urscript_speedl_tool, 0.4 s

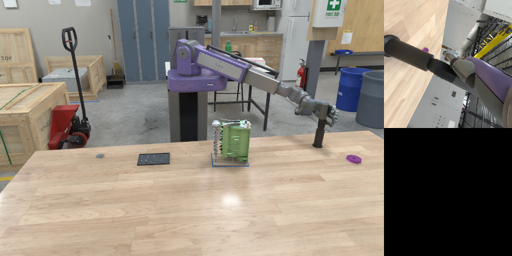R 614 512 1161, -19 33 -92, 98 -4 -22, 0, tips 65 96 80, 24 88 109, 5 93 116, -14 87 110, -33 76 96. Base. Camera 659, -1 42 91, 100 1 0

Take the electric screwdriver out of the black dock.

speedl(in_tool([0.002, -0.008, 0.008, 0.00, 0.00, 0.00]), a=5)
rq_move(255)
set_thumb([0.000, 0.000, 0.000])
set_index([0.000, 0.000, 0.000])
set_middle([0.000, 0.000, 0.000])
set_ring([0.000, 0.000, 0.000])
set_little([0.000, 0.000, 0.000])
set_base([0.000, 0.000, 0.000])
